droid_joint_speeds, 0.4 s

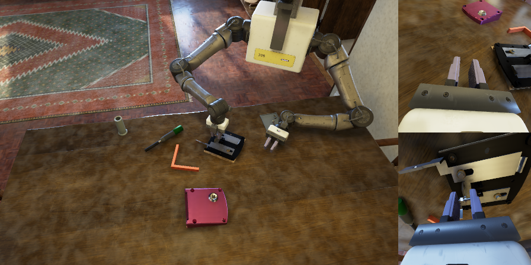R joints 71 34 -78 96 -105 91 -115, 544 -152 68, 1 2 -100, 10 99 2, 24. L joints 50 41 -84 119 -19 -63 -95, 527 105 57, 93 -25 -29, -26 -97 0, 22. Torso joints 478. Base. Camera 1347 84 1095, -59 -24 -77, -37 93 -1

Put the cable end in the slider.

[-0.01, -0.01, -0.01, 0.00, -0.01, -0.01, 0.01, 0.86, 0.00, 0.00, 0.00, 0.00, 0.00, 0.00, 0.00, 0.77, 0.000, 0.000, 0.000, 0.000]
